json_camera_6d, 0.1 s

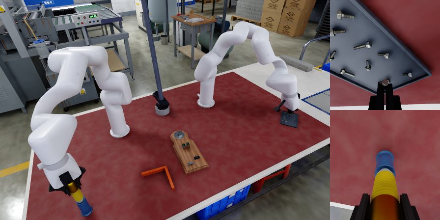R -357 294 753, 6 80 60, 77 -42 48, 34. L 813 1 1266, 44 65 62, -29 -55 78, 1. Camera 858, -6 -80 -60
{"right": {"position": [-0.357, 0.294, 0.753], "rotation": [-0.631, -0.431, 0.645, 0.773, -0.416, 0.479], "gripper": 0.034}, "left": {"position": [0.813, 0.001, 1.266], "rotation": [-0.849, 0.527, 0.048, -0.295, -0.547, 0.784], "gripper": 0.001}}

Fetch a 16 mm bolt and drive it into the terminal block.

{"right": {"position": [-0.356, 0.294, 0.753], "rotation": [-0.631, -0.431, 0.645, 0.773, -0.415, 0.480], "gripper": 0.021}, "left": {"position": [0.813, 0.001, 1.266], "rotation": [-0.848, 0.527, 0.049, -0.294, -0.547, 0.784], "gripper": 0.000}}
